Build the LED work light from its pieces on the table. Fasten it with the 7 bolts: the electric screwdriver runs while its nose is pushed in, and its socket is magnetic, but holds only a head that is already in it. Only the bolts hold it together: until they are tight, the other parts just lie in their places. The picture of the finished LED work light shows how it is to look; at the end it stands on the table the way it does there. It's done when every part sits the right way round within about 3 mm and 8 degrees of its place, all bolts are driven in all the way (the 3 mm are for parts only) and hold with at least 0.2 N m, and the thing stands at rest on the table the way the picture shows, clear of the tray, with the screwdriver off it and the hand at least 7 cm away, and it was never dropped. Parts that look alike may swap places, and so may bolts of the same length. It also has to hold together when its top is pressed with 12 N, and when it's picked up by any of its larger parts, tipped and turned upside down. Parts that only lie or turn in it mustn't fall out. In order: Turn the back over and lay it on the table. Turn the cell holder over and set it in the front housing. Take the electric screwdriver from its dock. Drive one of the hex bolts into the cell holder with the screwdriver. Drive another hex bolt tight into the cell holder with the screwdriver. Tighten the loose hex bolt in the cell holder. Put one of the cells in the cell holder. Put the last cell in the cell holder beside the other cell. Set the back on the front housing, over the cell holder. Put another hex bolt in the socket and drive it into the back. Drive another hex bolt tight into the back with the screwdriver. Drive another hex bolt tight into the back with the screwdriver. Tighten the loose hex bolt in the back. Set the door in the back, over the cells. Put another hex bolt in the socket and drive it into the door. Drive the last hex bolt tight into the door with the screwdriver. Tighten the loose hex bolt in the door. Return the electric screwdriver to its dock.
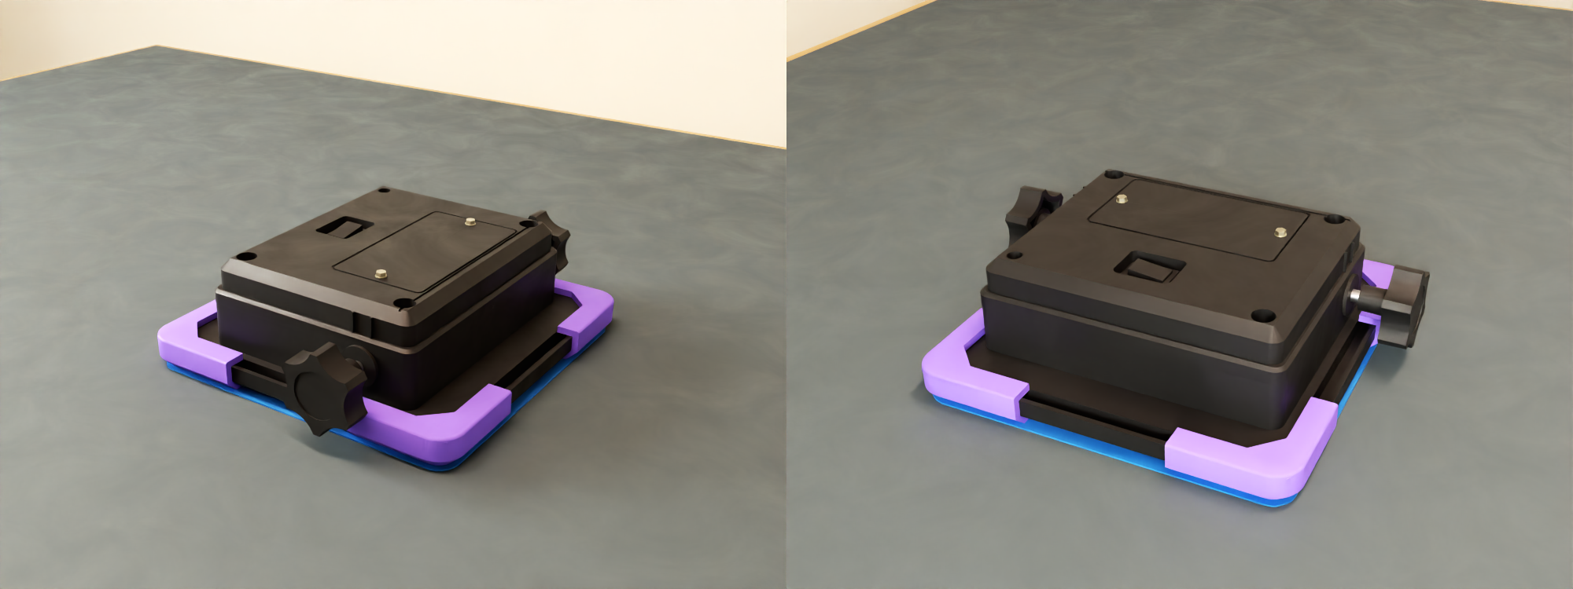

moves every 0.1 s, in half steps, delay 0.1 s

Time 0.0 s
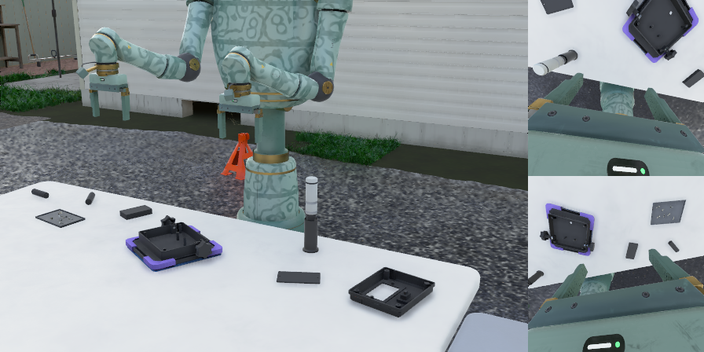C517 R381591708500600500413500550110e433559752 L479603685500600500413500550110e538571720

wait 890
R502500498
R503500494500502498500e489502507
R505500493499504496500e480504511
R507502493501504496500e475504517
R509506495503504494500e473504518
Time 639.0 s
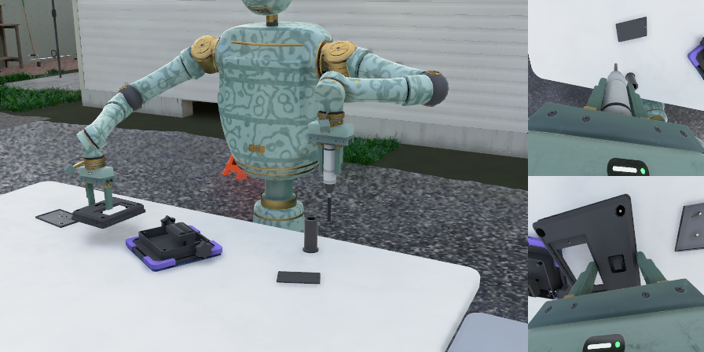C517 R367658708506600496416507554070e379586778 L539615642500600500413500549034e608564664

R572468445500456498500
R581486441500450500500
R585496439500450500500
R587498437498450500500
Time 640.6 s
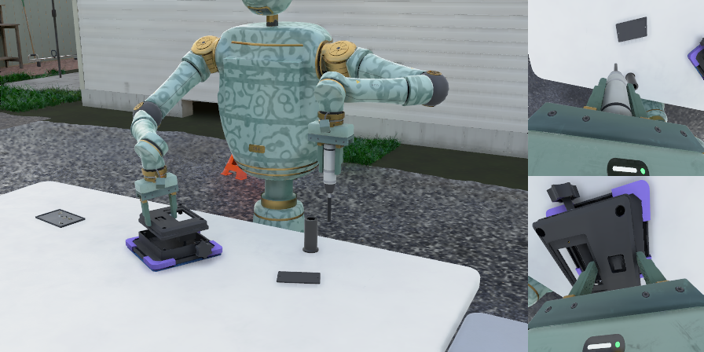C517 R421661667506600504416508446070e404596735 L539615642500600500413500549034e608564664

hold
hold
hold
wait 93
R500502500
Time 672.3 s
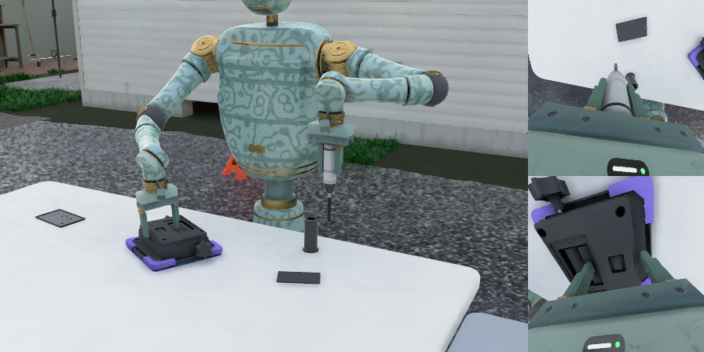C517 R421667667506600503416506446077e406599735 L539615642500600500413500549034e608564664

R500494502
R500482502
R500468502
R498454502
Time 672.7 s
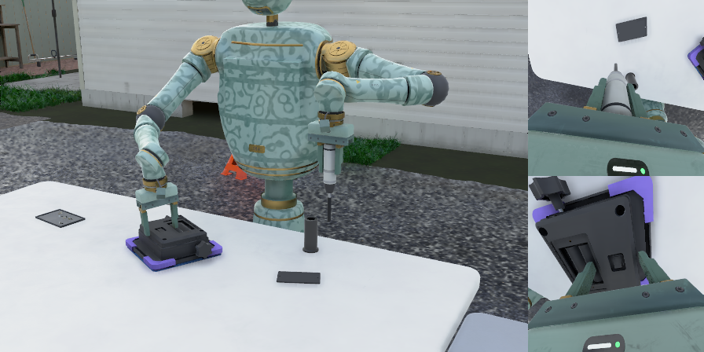C517 R421665667506600503416506446077e404598736 L539615642500600500413500549034e608564664

R500450502
R500460502
R500474502
R500486500
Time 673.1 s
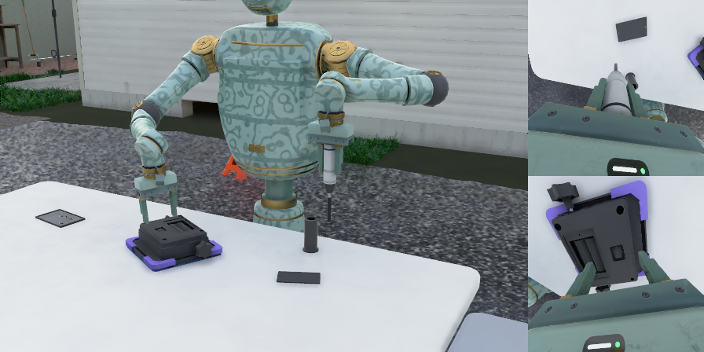C517 R421656667506600503416506446077e401594736 L539615642500600500413500549034e608564664

hold
hold
hold
hold
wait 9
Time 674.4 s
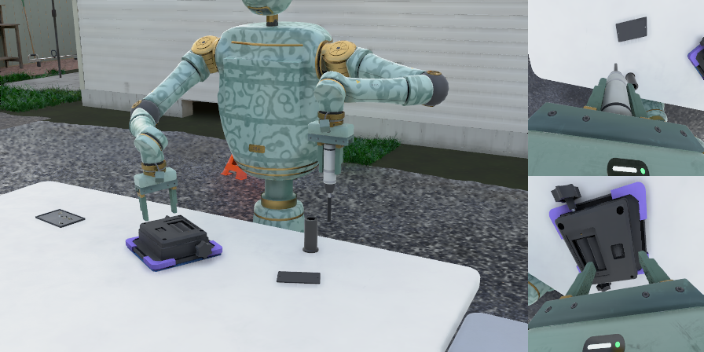C517 R421655667506600503416506446077e401594736 L539615642500600500413500549034e608564664

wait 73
B500495500
B500485500
B500474500
B500464499
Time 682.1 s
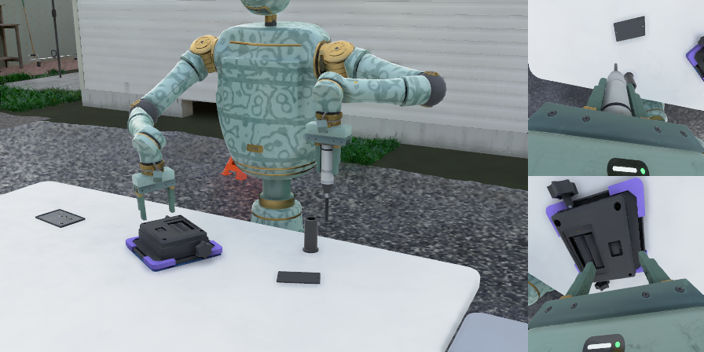C517 R416655670505600503416506446077e396594738 L535616644500600500413500549034e603564667

B500456499
B500449500
B500444500
B500441499
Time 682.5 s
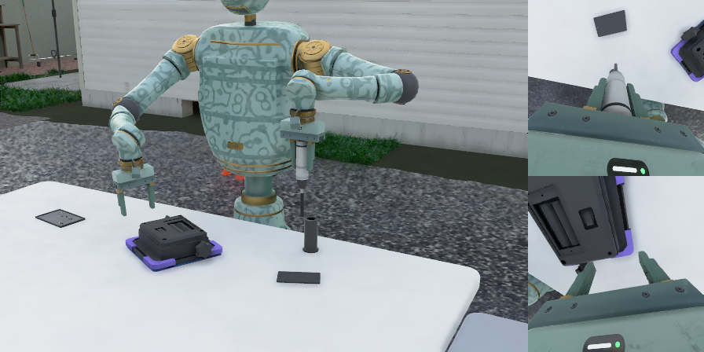C517 R398655680506600503416506446077e378594749 L516616655500600500413500549034e585564677

B500440499
B500442499
B500446499
B500452499
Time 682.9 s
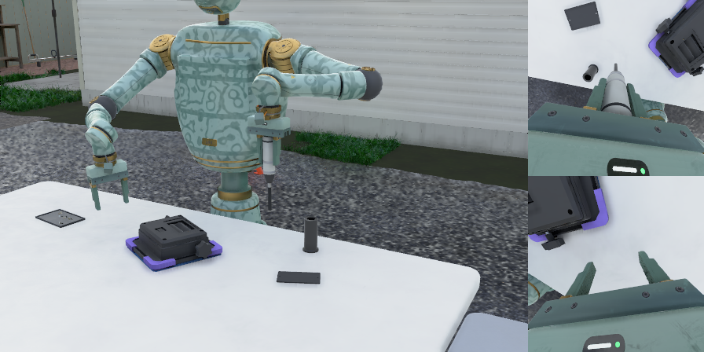C517 R376655693506600503416507446077e357594761 L494615667500600500413500550034e563564688

B500459500
B500468500
B500478500
B500490500
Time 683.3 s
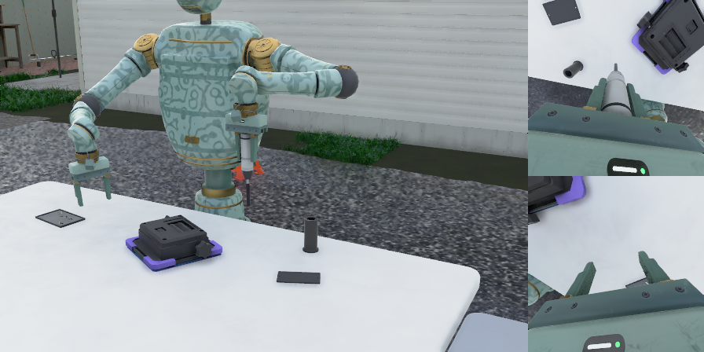C517 R364655700506600503416507446077e345594768 L482615674501600500413500550034e551564695

hold
hold
hold
hold
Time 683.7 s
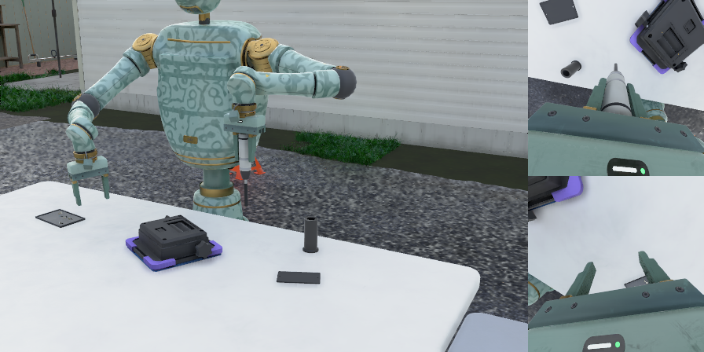C517 R364655700506600503416506446077e344594769 L482616674500600500413500550034e551564696

hold
hold
hold
hold
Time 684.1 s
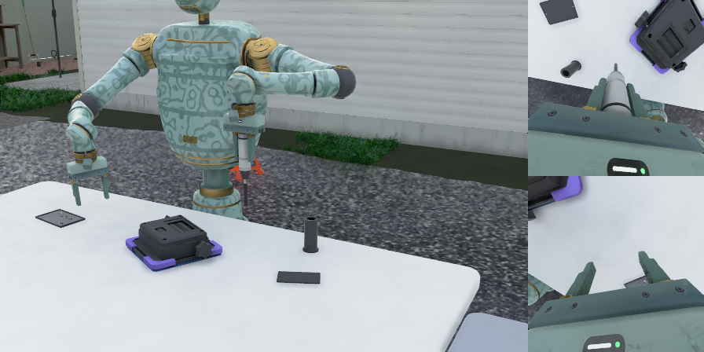C517 R364655700506600503416506446077e344594769 L482615674500600500413500550034e551564696

hold
hold
hold
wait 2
R495500505500506500495
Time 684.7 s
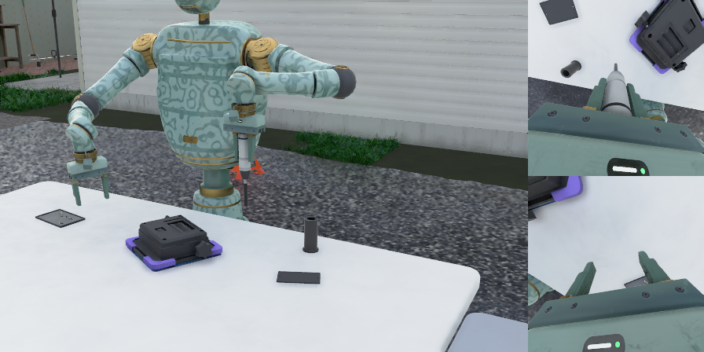C517 R364655700506600503416506446077e344594769 L482615674500600500413500550034e551564696

R486504514500516500500
R472510528500532502490
R457516545500546502500
R446520557500558502488
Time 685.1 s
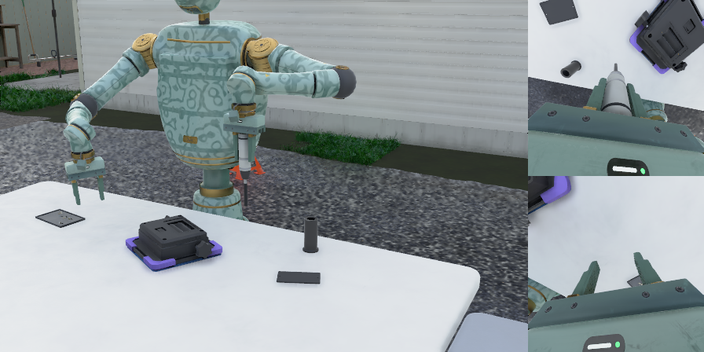C517 R358657705505600502406505465062e340595775 L482615674500600500413500550034e551564696

R437526564499564504500
R435526564499568504488
R435526560499568504500
R435526560500568502488
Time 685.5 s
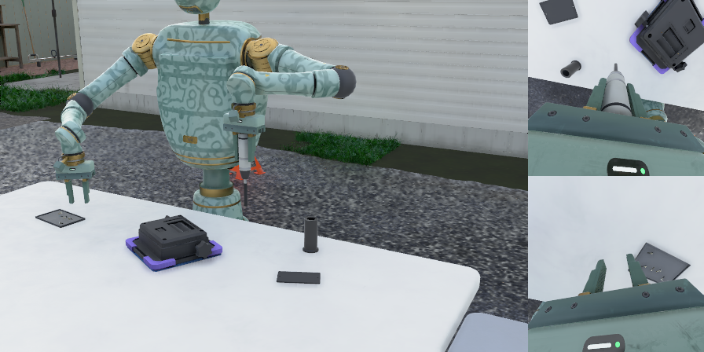C517 R345662718503600499401503513038e333596789 L482615674500600500413500550034e551564696

R433524561500568502500
R433526561501568504489
R437530562501566504500
R446534557500558502494
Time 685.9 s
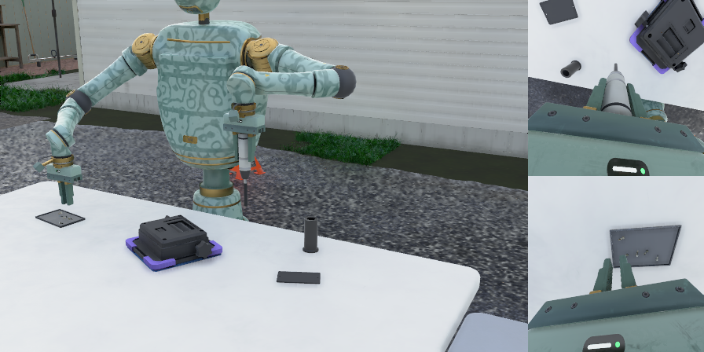C517 R331668731500600499419501559015e329595802 L482615674500600500413500550034e551564696

R455538546500548502500
R469538532500532502500
R486532514
R497522504
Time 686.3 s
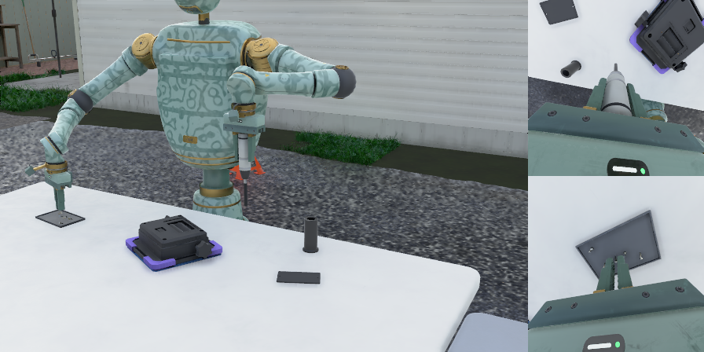C517 R324676738499600499436500577007e329597806 L482615674500600500413500550034e551564696

hold
R502502500500500500500
hold
hold
R500498502
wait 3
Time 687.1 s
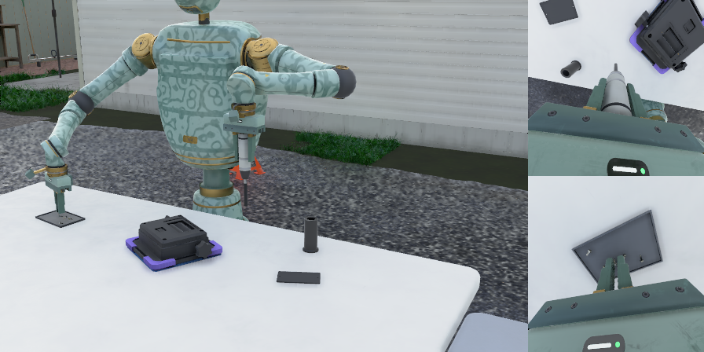C517 R324677738499600499436500577007e330597806 L482615674500600500413500550034e551564696

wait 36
R500502500
R502510498
R505518497
R505518497
R502516498
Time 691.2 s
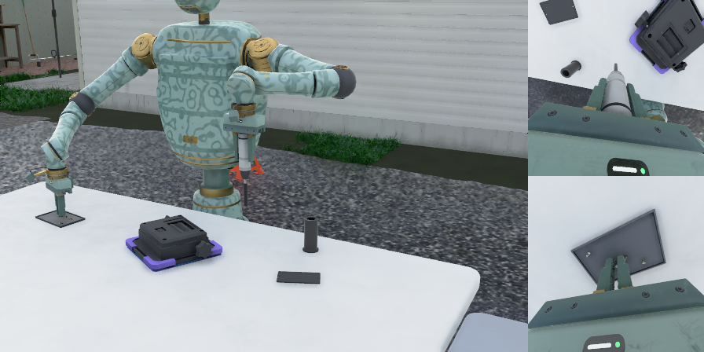C517 R325680737499600499436500577007e331599805 L482615674500600500413500550034e551564696

R502512500
R502510502
hold
hold
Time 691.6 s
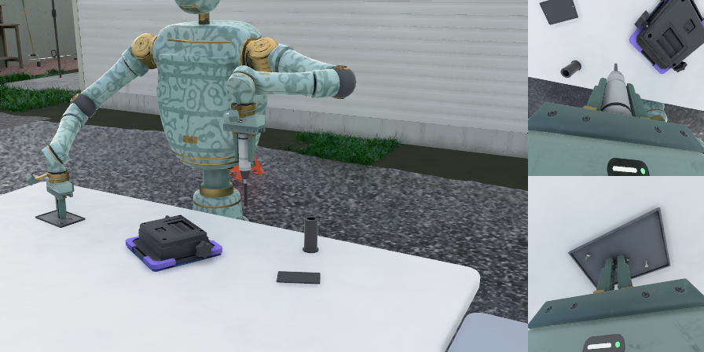C517 R325683737499600499436500577007e332600804 L482615674500600500413500550034e551564696

hold
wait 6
R500500500500500500493
hold
hold
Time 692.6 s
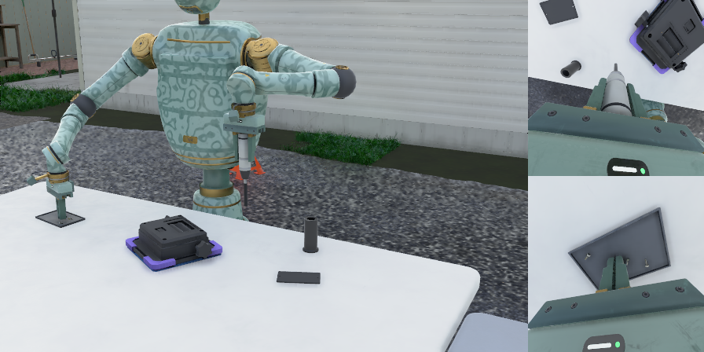C517 R325683737499600499436500577002e332600804 L482615674500600500413500550034e551564696

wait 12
R500496500
R500482500
R500466500
R500448502
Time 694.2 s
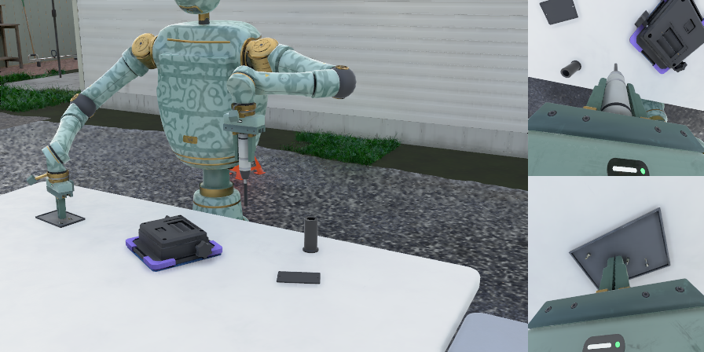C517 R325680737499600499436500577002e331598805 L482615674500600500413500550034e551564696

R502434500
R512428498501504494500
R529434494502508486500 L500494502
R562458488506516475500 L495484503
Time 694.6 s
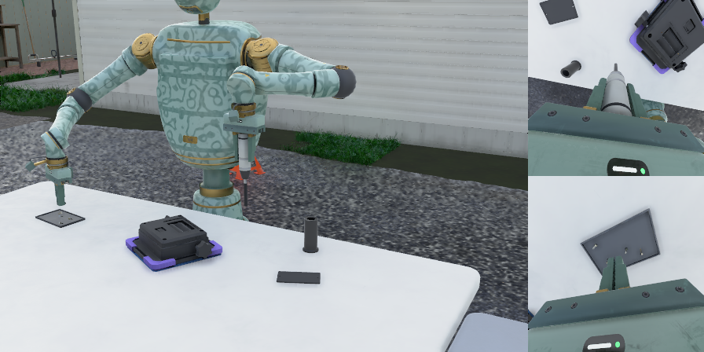C517 R327667737501600499438502578002e327593807 L482615674500600500413500550034e551564696

R592478480507522463500 L487472508500498500500
R608490477508526455500 L463474521500496500500
R609490475509528451500 L438484536500492500500
R610490475509528451500 L423492548500490500500
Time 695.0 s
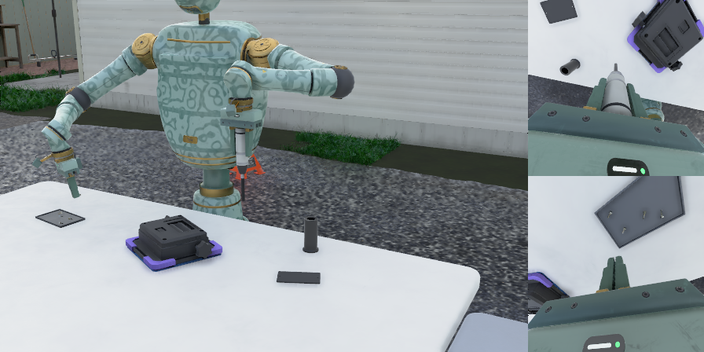C517 R346662732528596501453512587002e329595802 L477611677500600500412500548034e545565691

R612490475509528453500 L418494551500490502500
R614490477507528452500 L418498555500490502500
R614490479507528452500 L419502557500490500500
R608488481507528452500 L417500557500490500500
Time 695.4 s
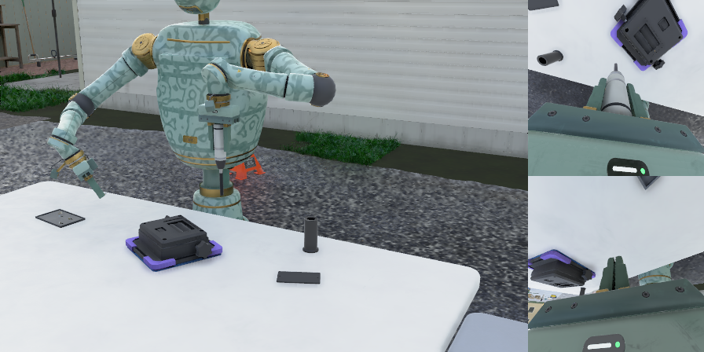C517 R369660727558581498477519596002e334601799 L460611688500600500409501541034e528568682

R604488480507528450500 L414494555500490502500e399506468
R604488478507528452500 L414490555500490502500
R607490474509528453500 L416490555500490502500
R609488473509528453500 L416490555500490502500e394492489
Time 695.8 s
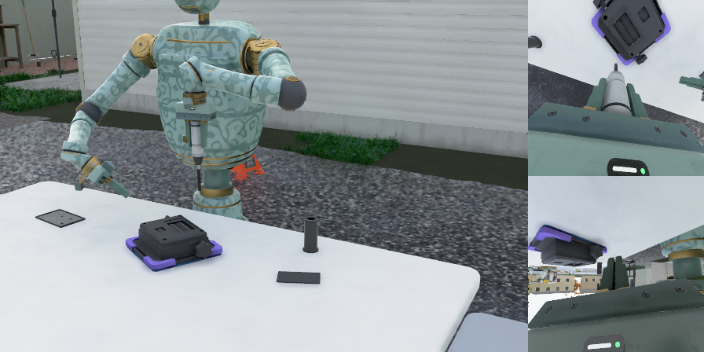C517 R391658723581558488503517599002e342609799 L442611699501600499406501534034e506567676

R607484472506528454500 L416490555502490502500
R601484472506528456500 L422492550502490502500
R588488474506526460500 L434500541500492502500
R566494479504520470500 L456512526e448514509
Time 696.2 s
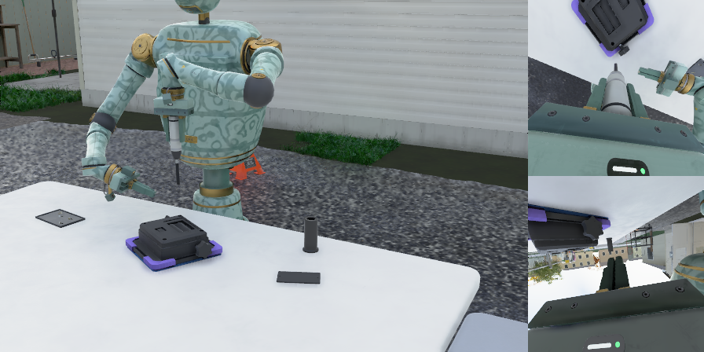C517 R413655716592530473526506596002e354618800 L425610710500600499404501527034e485565676

R544498486503512480500 L478518513500498502500
R523498493501506490500 L494514503
hold
hold
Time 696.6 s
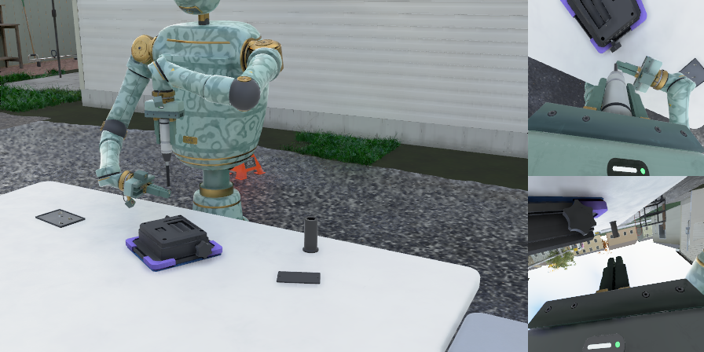C517 R421654714592519467534501594002e359622800 L420613712500600499403500526034e482569677

hold
hold
R500500500
hold
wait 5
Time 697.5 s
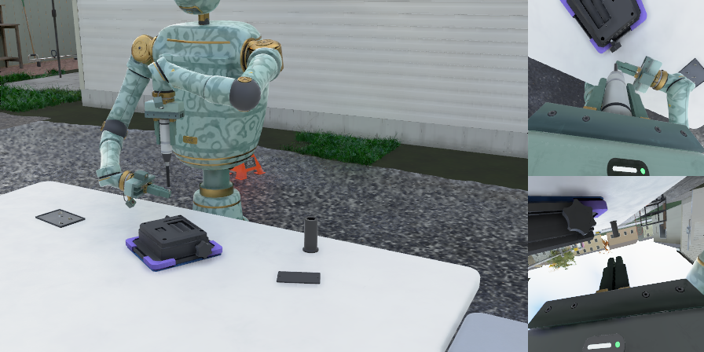C517 R421654714592519467534501594002e359622800 L420613712500600499403500526034e482569677

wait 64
L500500502
L501506504
L501510506
L501510508
L499508508
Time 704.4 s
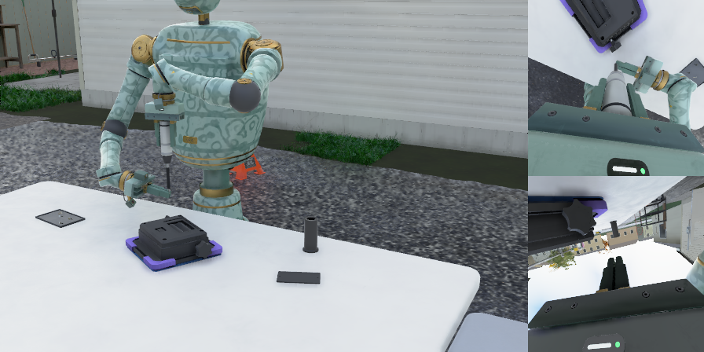C517 R421654714592519467534501594002e359622800 L420615713500600499403500526034e482570678

L499506504
L502504500
L502504498
L502504500500508500500
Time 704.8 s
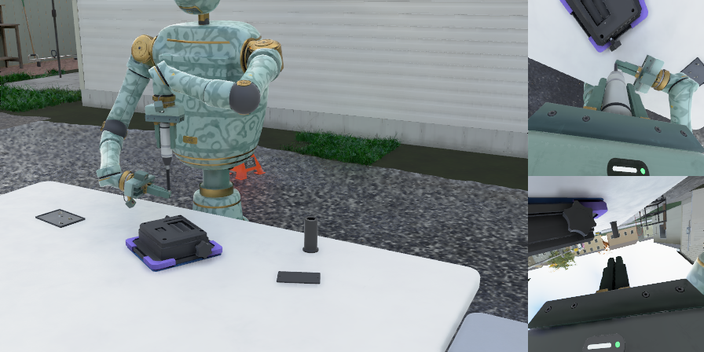C517 R421655714592520467534500594002e359622800 L420616714499600499403500526034e482571678

L500502500500526500500
L500502502500544500500e501522508
L502502502500554500500
L502502502500556500500
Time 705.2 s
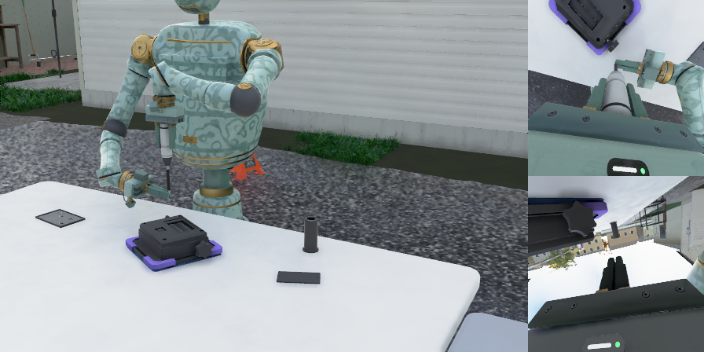C517 R420655714592520467534501594002e359621800 L420616714499600499414500551034e483574679

L502502502500556500500
L500502500500556500500e499524508
L500502500500556500500
L500502502500556500500
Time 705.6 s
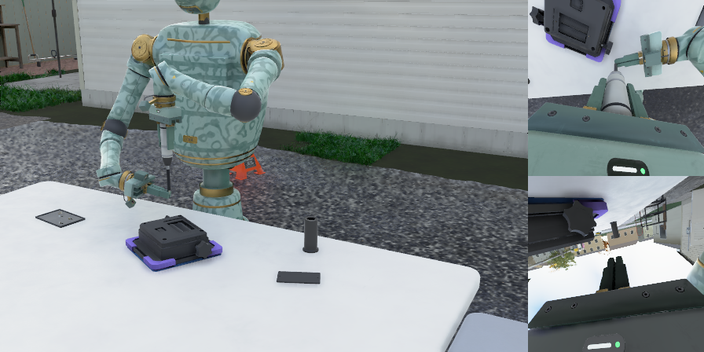C517 R420654714592520467534501594002e359621800 L420616713499600500441500581034e483578680

L500500502500556500500e499522510
L500500502500554500500
L500500502500554500500
L502500502500556500500
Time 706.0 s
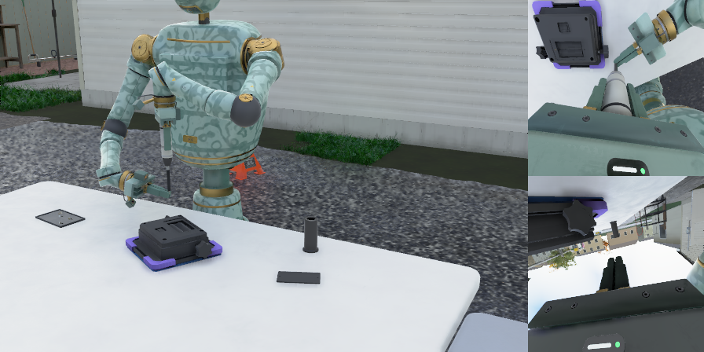C517 R421654714592519467534501594002e359621800 L420616714499600500477500597034e482582682

L502500502500554500500
L502500502500538500500e502504500
L500500500500504500500
L500500500500482500500
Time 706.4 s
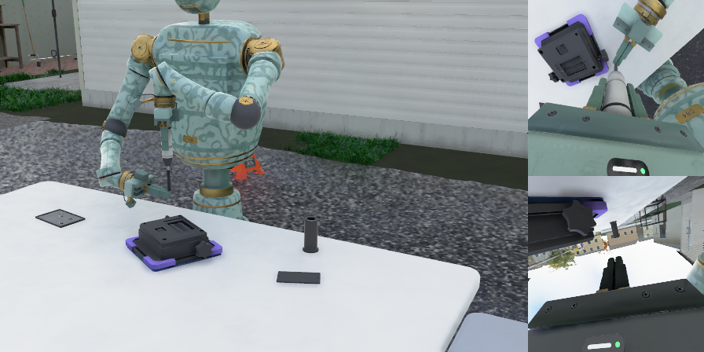C517 R421655714592520467534501594002e359621800 L420617714499600500502500600034e482583682

L500498500500484500500
L502498500500494500500
hold
L500500502
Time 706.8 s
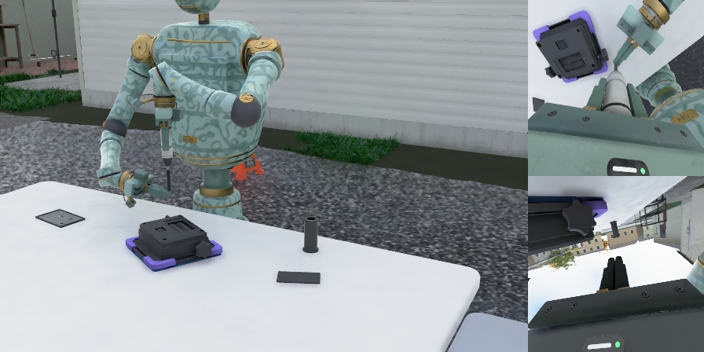C517 R421654714592519467534501594001e359621800 L420617713499600500495500600034e483582682

L500500502
hold
hold
hold
hold
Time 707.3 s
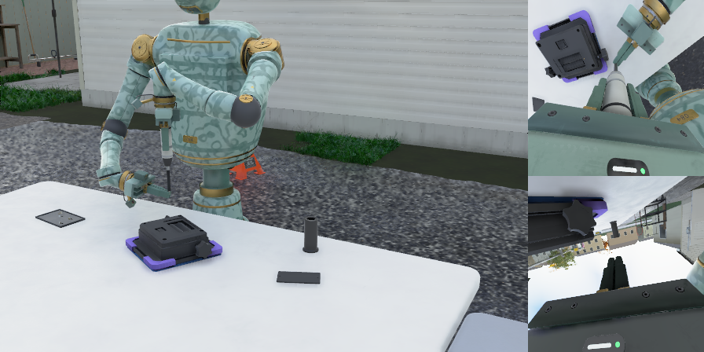C517 R421654714592519467534501594001e359621800 L420617714499600500495500600034e483582682

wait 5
L502500500500498500500
L502500500500482500500
L500500500500462500500
L500500500500450500500
L502500500500444500500e501486494
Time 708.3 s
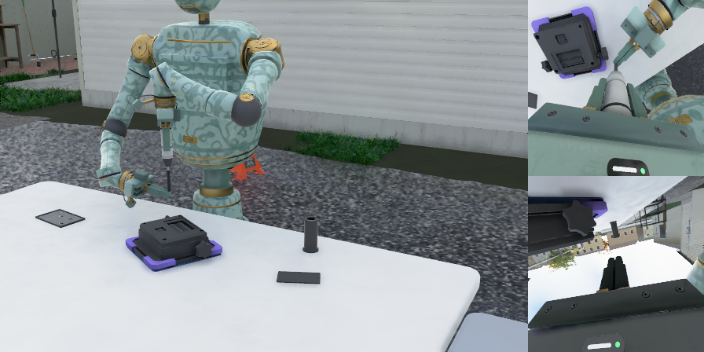C517 R421655714592520467534501594001e359621800 L420617713499600500477500597034e483579681

L502498502500444500500
L500498502500446500500
L498498500500448500500
L498500500500446500500e499486496
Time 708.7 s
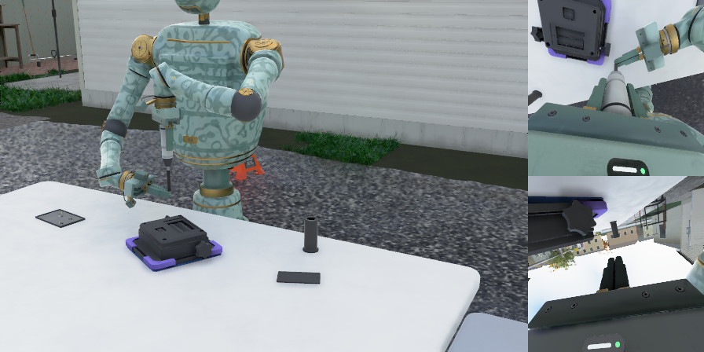C517 R420654714592519467534501594001e359621800 L420617714499600499440500580034e483575679

L500500500500444500500
L500500500500446500500
L500498500500446500500
L502500500500446502500e501488496
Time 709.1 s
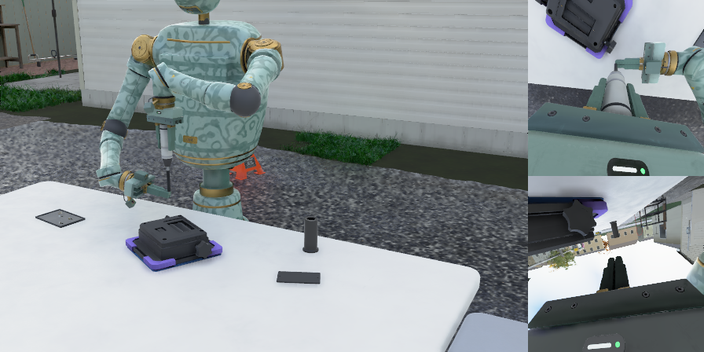C517 R420655714592519467534501594001e359621800 L420617713500600499414500550034e482571678

Re508504503 L502500500500446502500
L500500500500450500500
L500500502500476500500
L500502502500512502500
